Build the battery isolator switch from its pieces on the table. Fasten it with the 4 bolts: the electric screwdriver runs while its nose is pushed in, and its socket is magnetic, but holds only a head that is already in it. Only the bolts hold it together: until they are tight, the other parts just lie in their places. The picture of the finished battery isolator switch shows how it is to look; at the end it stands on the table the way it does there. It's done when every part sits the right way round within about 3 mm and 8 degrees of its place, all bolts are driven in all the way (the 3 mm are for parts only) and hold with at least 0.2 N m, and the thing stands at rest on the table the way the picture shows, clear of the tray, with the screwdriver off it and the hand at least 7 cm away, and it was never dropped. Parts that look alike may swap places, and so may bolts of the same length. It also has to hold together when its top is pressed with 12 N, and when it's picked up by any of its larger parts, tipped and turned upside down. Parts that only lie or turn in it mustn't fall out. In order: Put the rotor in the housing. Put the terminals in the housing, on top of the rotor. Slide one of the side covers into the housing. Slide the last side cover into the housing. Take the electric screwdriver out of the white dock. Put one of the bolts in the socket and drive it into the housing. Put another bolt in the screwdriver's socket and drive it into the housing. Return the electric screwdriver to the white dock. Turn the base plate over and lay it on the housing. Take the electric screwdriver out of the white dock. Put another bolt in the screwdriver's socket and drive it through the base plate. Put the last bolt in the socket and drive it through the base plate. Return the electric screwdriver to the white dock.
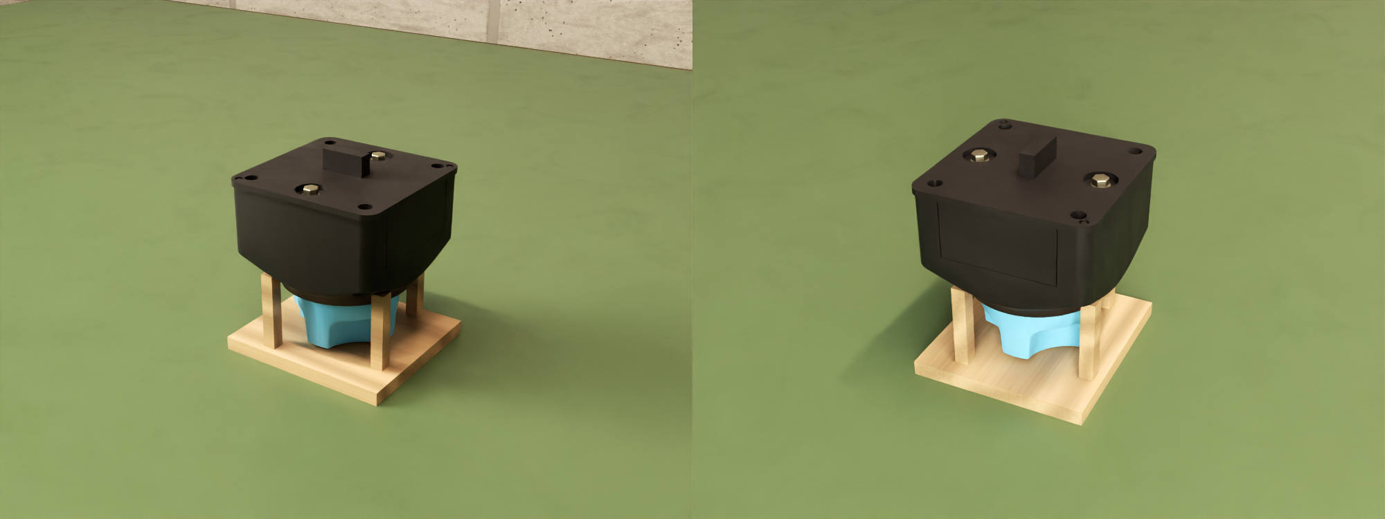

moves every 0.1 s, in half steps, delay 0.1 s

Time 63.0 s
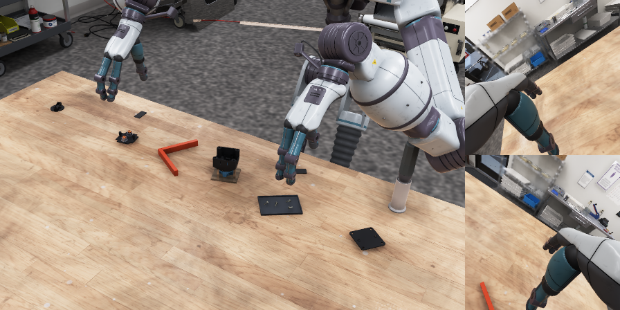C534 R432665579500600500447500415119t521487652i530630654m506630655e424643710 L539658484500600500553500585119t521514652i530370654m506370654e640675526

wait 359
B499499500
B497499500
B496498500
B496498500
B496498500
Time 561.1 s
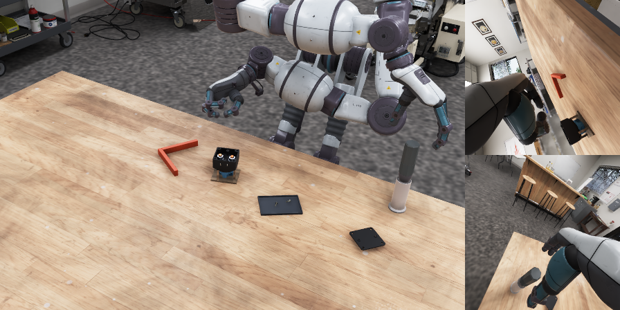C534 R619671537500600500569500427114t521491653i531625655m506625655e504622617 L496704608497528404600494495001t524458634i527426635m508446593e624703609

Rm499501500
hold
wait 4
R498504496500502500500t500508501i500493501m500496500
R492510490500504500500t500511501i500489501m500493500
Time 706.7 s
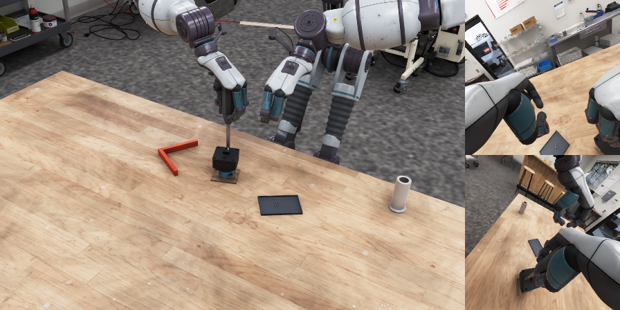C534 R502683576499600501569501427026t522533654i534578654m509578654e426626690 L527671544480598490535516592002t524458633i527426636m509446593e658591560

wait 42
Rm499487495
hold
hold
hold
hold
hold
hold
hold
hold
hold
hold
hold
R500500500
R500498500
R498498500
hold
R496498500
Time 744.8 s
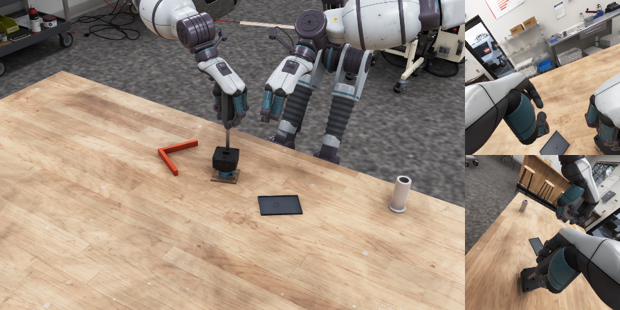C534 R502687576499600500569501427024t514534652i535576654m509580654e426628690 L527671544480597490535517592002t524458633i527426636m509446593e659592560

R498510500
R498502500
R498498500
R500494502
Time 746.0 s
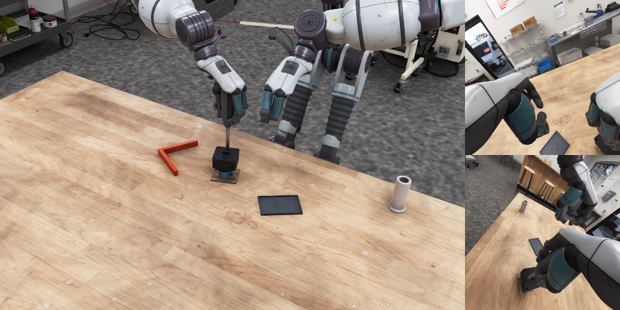C534 R502685576499600501569501427025t516534652i535577654m509580654e425628691 L527671544480598490535516592002t524458633i527426636m509446593e659592560

R502516502
R500522500e502502498
R498524500
R496526500
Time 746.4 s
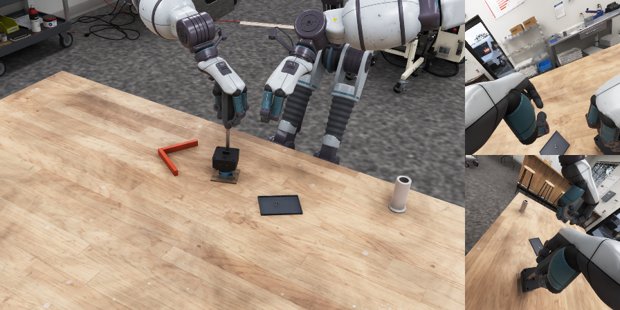C534 R502687576499600500569501427024t513534652i535576654m509581654e426628691 L527671544480598490535516592002t524458633i527426636m509446593e659592560

R496528500t514532490
hold
hold
hold
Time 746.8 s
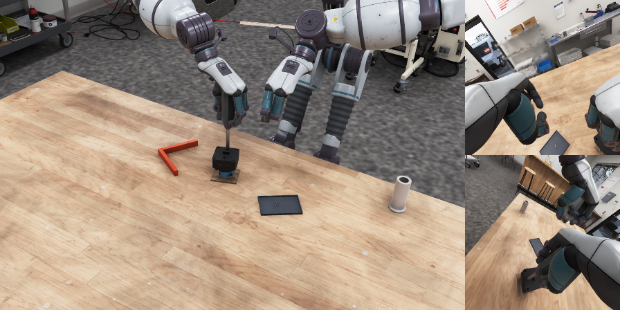C534 R502687576500600500569500428024t512534652i535575654m509581654e426628691 L527671545480597490535517592002t524458633i527426636m509446593e659592560

hold
hold
hold
hold
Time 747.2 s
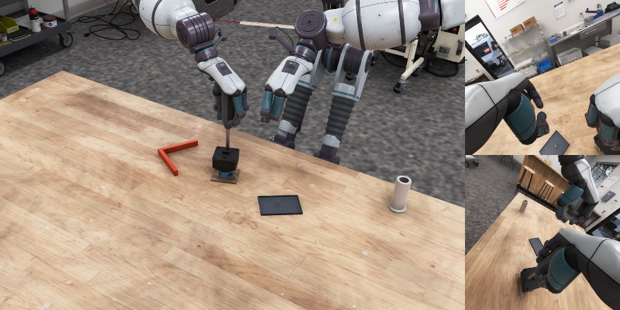C534 R502687576499600500569501427024t514534652i535576654m509580654e426628691 L527671544480598490535517592002t524458633i527426636m509446593e659592560

hold
hold
hold
hold
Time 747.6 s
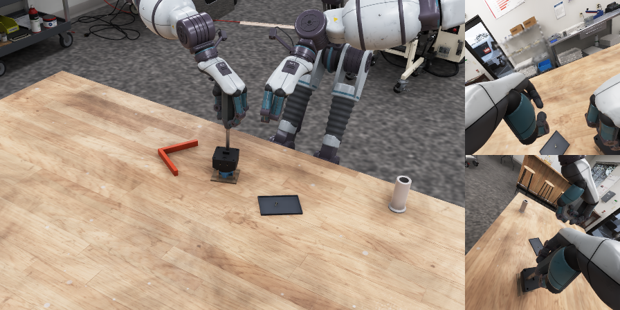C534 R502687576499600500569501427024t514534652i535576654m509580654e426628691 L527671544480598490535517592002t524458633i527426636m509446593e659592560

hold
hold
hold
hold
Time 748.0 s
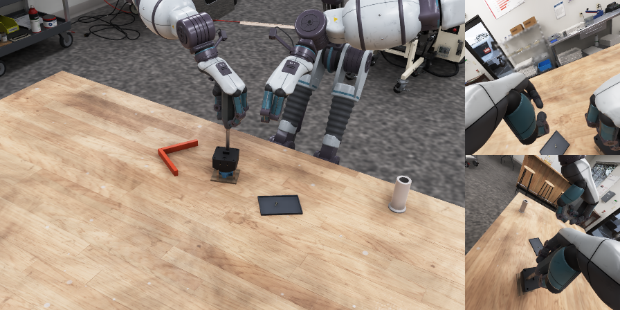C534 R502687576499600500569501427024t514534652i535576654m509580654e426628691 L527671544480598490535517592002t524458633i527426636m509446593e659592560

hold
hold
hold
hold
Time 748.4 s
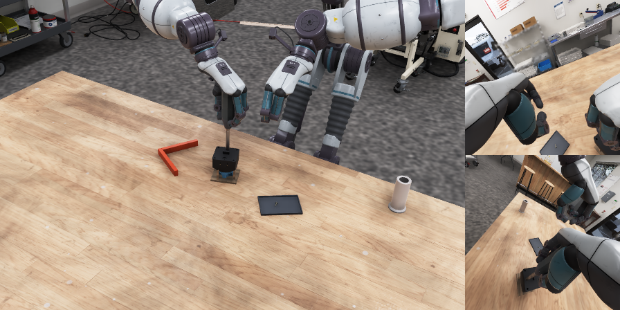C534 R502687576499600500569501427024t514534652i535576654m509580654e426628691 L527671544480598490535517592002t524458633i527426636m509446593e659592560

hold
hold
hold
hold
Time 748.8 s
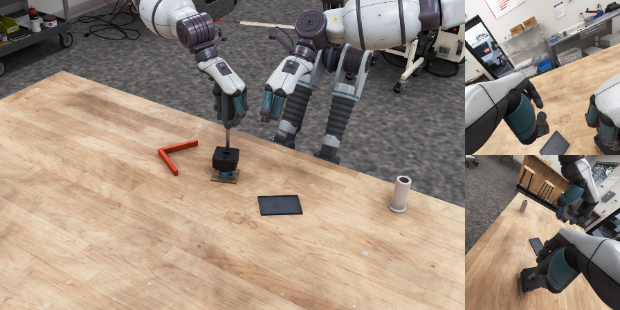C534 R502687576499600500569501427024t514534652i535576654m509580654e426628691 L527671544480598490535517592002t524458633i527426636m509446593e659592560

hold
hold
hold
hold
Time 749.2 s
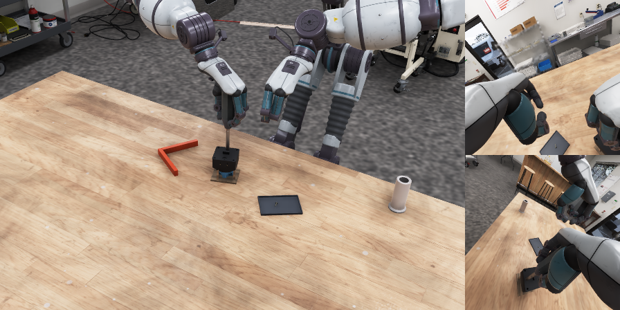C534 R502687576499600500569501427024t514534652i535576654m509580654e426628691 L527671544480598490535517592002t524458633i527426636m509446593e659592560

hold
hold
hold
hold
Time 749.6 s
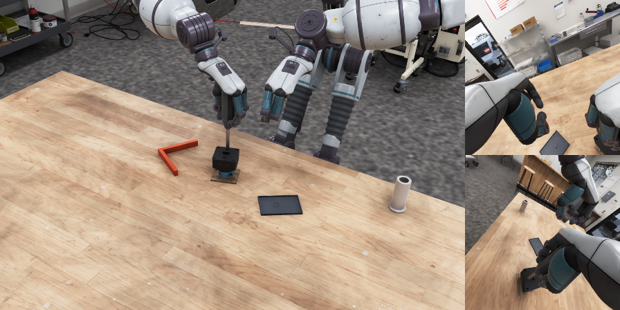C534 R502687576499600500569501427024t514534652i535576654m509580654e426628691 L527671544480598490535517592002t524458633i527426636m509446593e659592560

hold
hold
hold
hold
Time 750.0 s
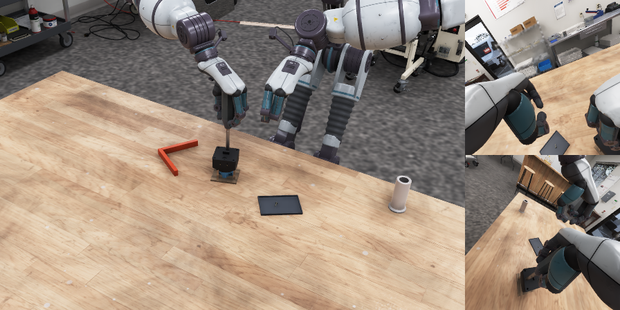C534 R502687576499600500569501427024t514534652i535576654m509580654e426628691 L527671544480598490535517592002t524458633i527426636m509446593e659592560

hold
hold
hold
hold
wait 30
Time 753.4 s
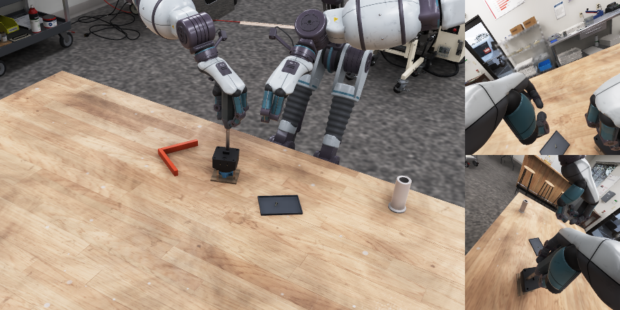C534 R502687576499600500569501427024t514534652i535576654m509580654e426628691 L527671544480598490535517592002t524458633i527426636m509446593e659592560

hold
hold
hold
hold
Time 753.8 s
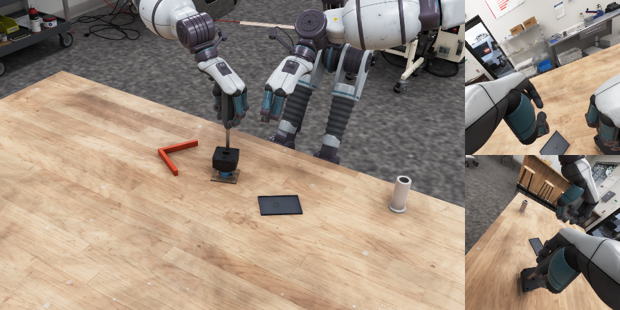C534 R502687576499600500569501427024t514534652i535576654m509580654e426628691 L527671544480598490535517592002t524458633i527426636m509446593e659592560

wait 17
R496524500
R496516500
R498506500
R498500502
R498496500
R500498500
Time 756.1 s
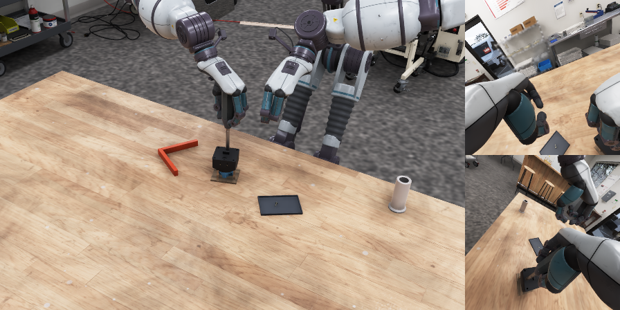C534 R502686576499600501569501427025t515534652i535577654m509580654e425628691 L527671544480598490535516592002t524458633i527426636m509446593e659592560

R500500500
hold
hold
Rt507532489
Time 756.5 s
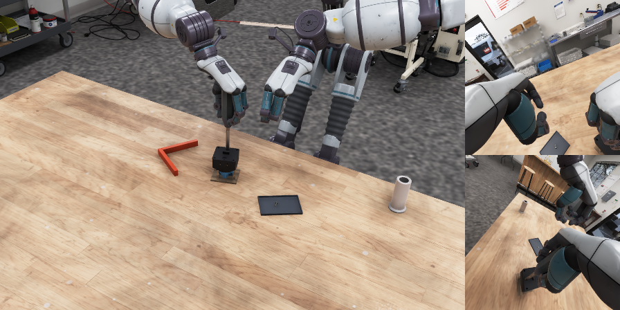C534 R501685576499600501569501427025t516534652i535577654m509580654e425627691 L527671544480598490535516592002t524458633i527426636m509446593e659592560

hold
hold
R500506502
R500512502
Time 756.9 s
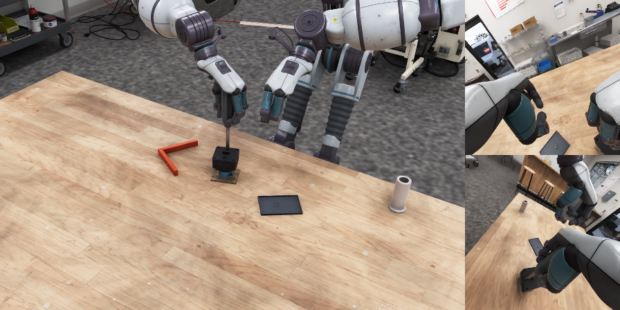C534 R501685576499600501569501427025t516534652i535577654m509580654e426627691 L527671544480598490535516592002t524458633i527426636m509446593e659592560

R500518502
R500522500
R498524500t508532490
R496528500t512532490
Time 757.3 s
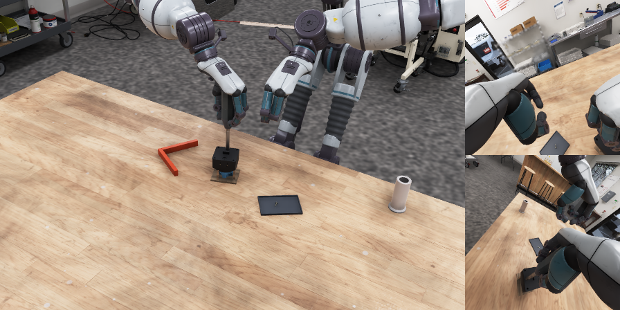C534 R502687576499600500569501428024t511534652i535575654m510581655e426628691 L527671544480598490535517592002t524458633i527426636m509446593e659592560

R496530500
Rt511532490
hold
hold
